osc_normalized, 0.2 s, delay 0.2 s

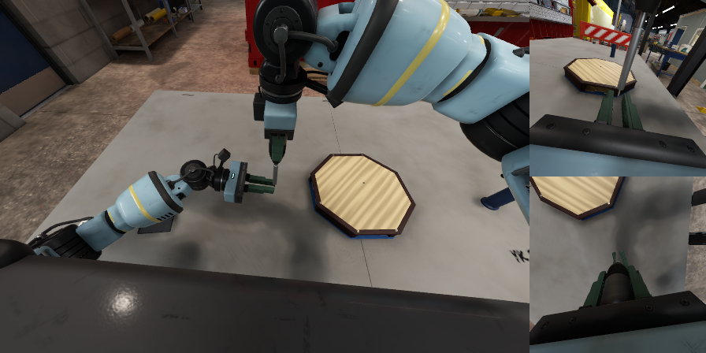R 463 2 265, 1 -1 -100, -100 0 -1, 36. L 463 14 110, 1 -99 -15, -100 -1 0, 16. Base. Head 5 54. Camera 189 6 536, 58 5 -81, 9 -100 0

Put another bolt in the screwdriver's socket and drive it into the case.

[0.014, -0.051, 0.050, 0.000, 0.000, 0.000, 1.00, -0.006, 0.100, 0.012, 0.060, -0.002, 0.000, 0.80, 0.000, 0.000, 0.000, 0.000, 0.000]
